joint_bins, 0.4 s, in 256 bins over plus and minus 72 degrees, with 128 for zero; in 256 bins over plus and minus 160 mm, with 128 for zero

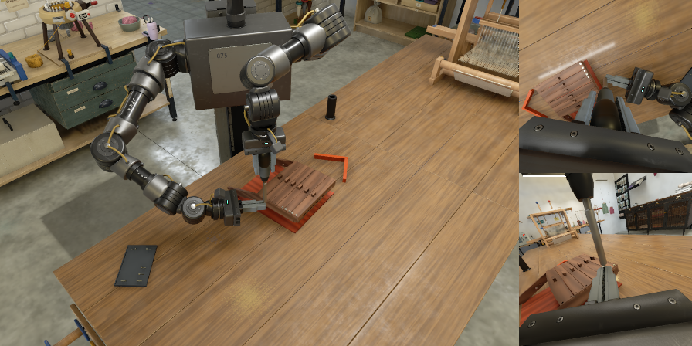R joints 64 34 -97 87 2 34 -118, 540 -10 127, 0 100 -9, 100 0 0, 2. L joints 122 -5 -116 79 -68 36 -6, 543 1 278, 0 0 -100, 0 -100 0, 35. Torso joints 693. Base. Camera 1377 -139 1008, -74 11 -66, 17 98 -3

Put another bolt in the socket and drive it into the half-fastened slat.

128 128 128 128 128 128 128 0 127 128 128 128 128 127 128 57 128 128 128 128
